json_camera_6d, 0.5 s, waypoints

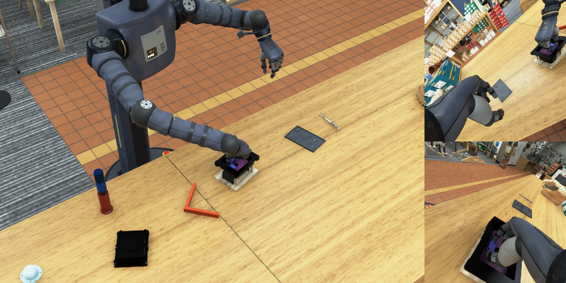R 80 69 1919, -15 64 75, 61 -54 58, 14, tips 16 24 125, 16 63 125, 6 44 67, -10 41 59, -21 41 54. L 231 -282 2029, 1 74 67, -58 -54 61, 16, tips 15 -25 125, 15 -69 125, 7 -43 74, -10 -40 66, -22 -39 59. Base. Camera 1415, -1 -74 -67
{"right": {"position": [0.080, 0.069, 1.919], "rotation": [-0.780, -0.546, 0.304, 0.606, -0.541, 0.583], "gripper": 0.014, "thumb": [0.016, 0.024, 0.125], "index": [0.016, 0.063, 0.125], "middle": [0.006, 0.044, 0.067], "ring": [-0.010, 0.041, 0.059], "little": [-0.021, 0.041, 0.054]}, "left": {"position": [0.231, -0.282, 2.029], "rotation": [-0.818, 0.393, -0.421, -0.576, -0.544, 0.611], "gripper": 0.016, "thumb": [0.015, -0.025, 0.125], "index": [0.015, -0.069, 0.125], "middle": [0.007, -0.043, 0.074], "ring": [-0.010, -0.040, 0.066], "little": [-0.022, -0.039, 0.059]}, "base": [0.000, 0.000, 0.000]}

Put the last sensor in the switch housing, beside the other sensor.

{"right": {"position": [0.080, 0.069, 1.919], "rotation": [-0.781, -0.546, 0.304, 0.606, -0.541, 0.583], "gripper": 0.018, "thumb": [0.016, 0.021, 0.124], "index": [0.016, 0.067, 0.125], "middle": [0.006, 0.044, 0.066], "ring": [-0.010, 0.041, 0.059], "little": [-0.021, 0.041, 0.054]}, "left": {"position": [0.231, -0.282, 2.029], "rotation": [-0.818, 0.393, -0.421, -0.576, -0.543, 0.611], "gripper": 0.016, "thumb": [0.015, -0.025, 0.124], "index": [0.015, -0.069, 0.125], "middle": [0.006, -0.043, 0.074], "ring": [-0.010, -0.041, 0.065], "little": [-0.021, -0.039, 0.059]}, "base": [0.000, 0.000, 0.000]}
